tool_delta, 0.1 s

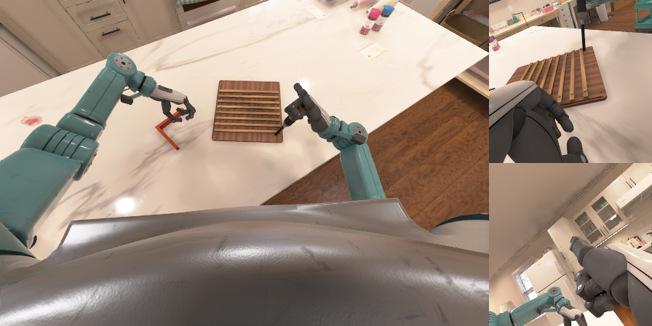R 93 346 270, -95 -2 -31, -26 -45 86, 0, tips 55 100 78, 23 40 58, 6 34 59. L -221 503 372, 15 93 -35, -94 3 -33, 3, tips 18 -34 106, 19 -60 108, 6 -43 74. Base. Head -4 68. Camera 549, 0 93 38, 100 0 0

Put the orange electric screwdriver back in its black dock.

R501488497500502492500t500500500i500503499m499504496 L500500500500500500499t500501500i500501500m500500500 B500500500
